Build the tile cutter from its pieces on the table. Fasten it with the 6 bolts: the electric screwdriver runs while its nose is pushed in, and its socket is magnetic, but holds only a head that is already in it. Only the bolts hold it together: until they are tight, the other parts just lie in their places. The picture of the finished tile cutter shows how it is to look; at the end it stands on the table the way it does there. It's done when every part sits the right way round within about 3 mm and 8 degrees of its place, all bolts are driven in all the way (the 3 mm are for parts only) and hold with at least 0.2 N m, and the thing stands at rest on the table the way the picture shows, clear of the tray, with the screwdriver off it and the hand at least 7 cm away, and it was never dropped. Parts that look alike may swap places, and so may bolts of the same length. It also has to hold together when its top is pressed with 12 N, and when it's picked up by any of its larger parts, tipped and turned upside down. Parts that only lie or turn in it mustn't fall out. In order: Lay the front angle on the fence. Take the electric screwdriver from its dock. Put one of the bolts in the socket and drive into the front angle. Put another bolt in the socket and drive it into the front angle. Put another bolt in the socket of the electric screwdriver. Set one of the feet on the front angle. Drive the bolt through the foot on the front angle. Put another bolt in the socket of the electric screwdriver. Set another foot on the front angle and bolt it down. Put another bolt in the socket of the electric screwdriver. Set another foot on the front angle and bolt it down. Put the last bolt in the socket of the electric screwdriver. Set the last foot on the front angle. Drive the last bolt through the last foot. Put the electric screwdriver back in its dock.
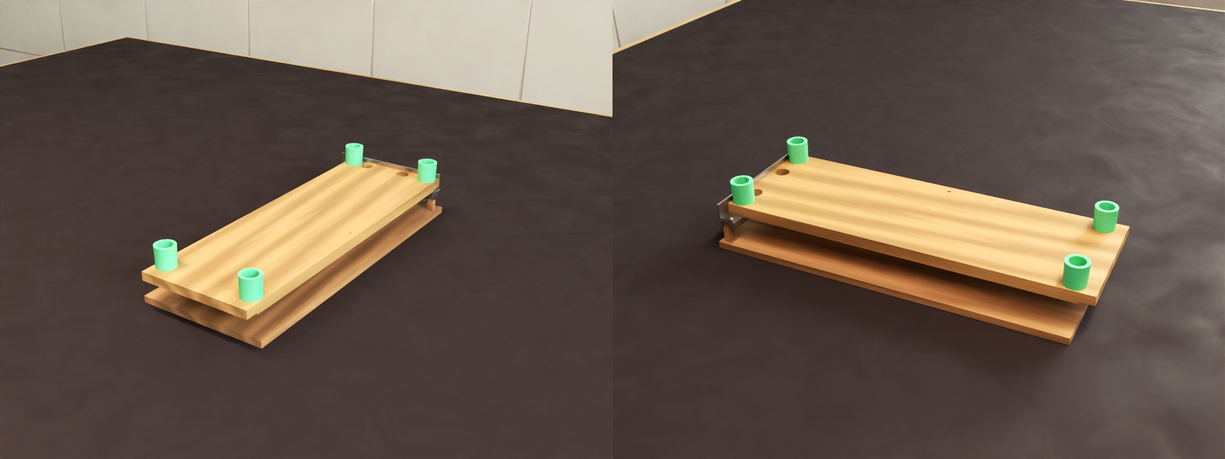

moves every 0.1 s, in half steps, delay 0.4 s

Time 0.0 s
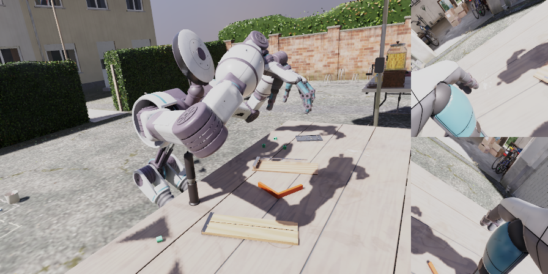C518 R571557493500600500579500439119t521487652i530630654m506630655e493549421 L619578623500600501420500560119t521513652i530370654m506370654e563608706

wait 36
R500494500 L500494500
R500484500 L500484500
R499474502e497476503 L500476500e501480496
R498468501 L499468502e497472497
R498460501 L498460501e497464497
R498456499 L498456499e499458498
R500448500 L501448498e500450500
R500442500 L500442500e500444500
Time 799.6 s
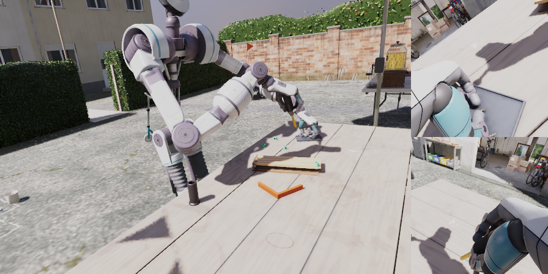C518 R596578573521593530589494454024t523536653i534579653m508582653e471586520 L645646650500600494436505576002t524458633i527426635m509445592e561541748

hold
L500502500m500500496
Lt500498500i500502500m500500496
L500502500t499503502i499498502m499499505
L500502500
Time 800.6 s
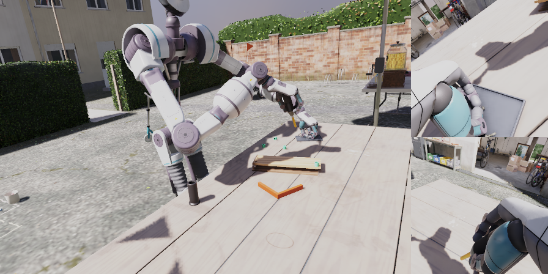C518 R596578573521593530589494454024t523536653i534579653m508582653e471586520 L645646650500600494435505576000t524452632i527431635m508446591e561542747

L499504502t500498499i500502499m500500498
Lt501497498i501503498m500501496
Lt500497499
Lm500500496
L498502499t500498499i500502499m500500496
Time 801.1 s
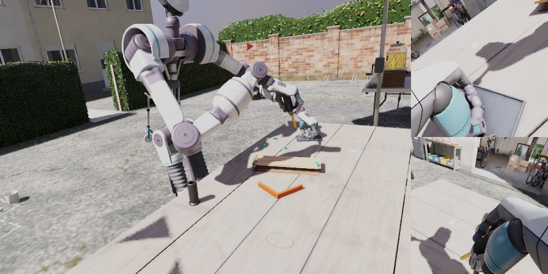C518 R596578573521593530589494454024t523536653i534579653m508582653e471586520 L645646650500600493435505576000t524450633i528433635m508446593e561542747

Lm500500496
Lm500500497
Lm500499498
hold
hold
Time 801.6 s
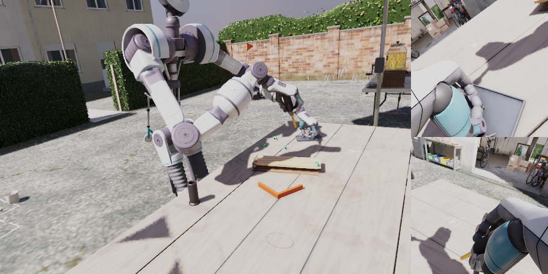C518 R596578573521593530589494454024t523536653i534579653m508582653e471586520 L645646650500600494435505576000t524450632i528433635m508446587e561542747

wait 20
Lt500499500
hold
hold
hold
hold
hold
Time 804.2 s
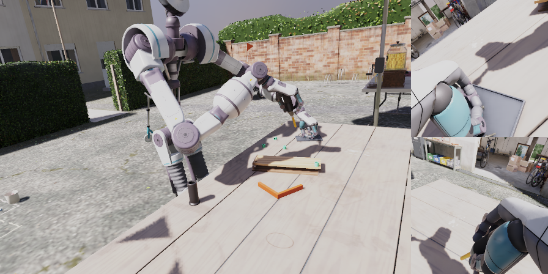C518 R596578573521593530589494454024t523536653i534579653m508582653e471586520 L645646650500600494435505576000t524450632i528433635m508445584e561542747

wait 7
Rm500487495 L500500500m500500499
L500498500
L500494500
L499490502m500500499
L499486502
L500486500t501498499m500499498
L501490498
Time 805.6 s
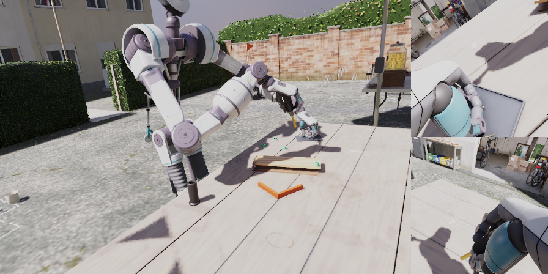C518 R596578573521593530589494454024t523536653i534579653m508582653e471586520 L645646650500600494436505576000t524450632i528433635m509445583e561542747

hold
hold
hold
L500500500
hold
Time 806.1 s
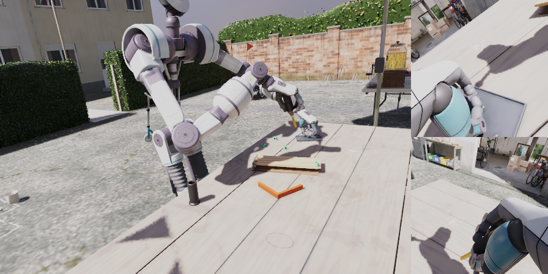C518 R596577573521593530589494454024t523536653i534579653m508582653e471585520 L645643650500600494435505576000t524450633i528434635m509444581e561540748

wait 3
L500492500
L499476498
L494462490497498503500
L486456474489496509500
L475462456483494516500
L467474445478492521500
L464482441475492524500
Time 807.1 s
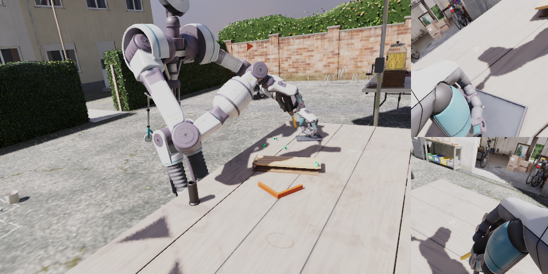C518 R596578573521593530589494454024t523536653i534579653m508582653e471586520 L645640649500600493435505576000t525450633i528434635m509444581e561538749

L463482438475492524500
L463482438475492524500
L464484436473492524500
L465488437473492524500
L465486437473492524500
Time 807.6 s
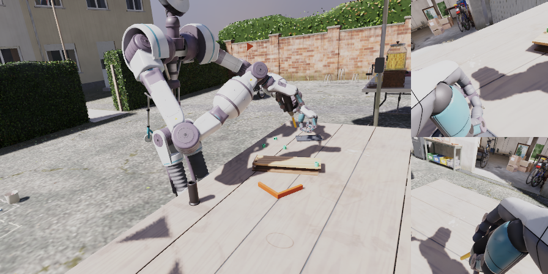C518 R596578573521593530589494454024t523536653i534579653m508582653e471586520 L636631634482595473429506570000t525450633i528434635m509444581e561539748

L465484437473492524500
L464486434475490524500
L462488434475490522500
L462486434473492522500e476554475
L462488436473492524500
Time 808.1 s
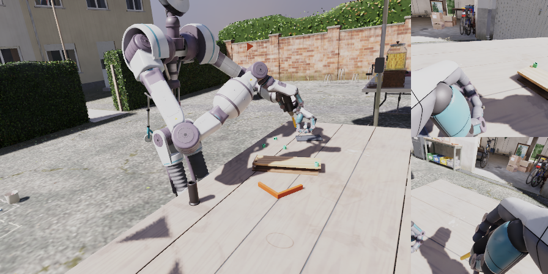C518 R596578573521593530589494454024t523536653i534579653m508582653e471586520 L627627617467581452423506564000t525450633i528434635m509444581e557549745

L462488434475492524500
R502500501 L462488436475492522500
R505510505 L466488443478492521500
R506520508502500501500 L471492455481494516500
R506520508t502526491 L480492468487496511500
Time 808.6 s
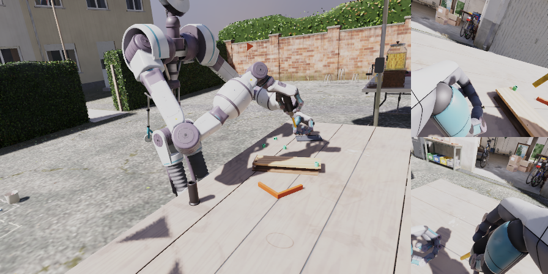C518 R596578573521593530589495454024t523536653i534579653m508582653e471586520 L616622599456559432417502556000t525450633i528434635m509444581e552564738

R505514505 L486498482492496508500t500498499
R501504502501500498500 L496498493
R500500500 L499500498
R499498498500500500500
hold
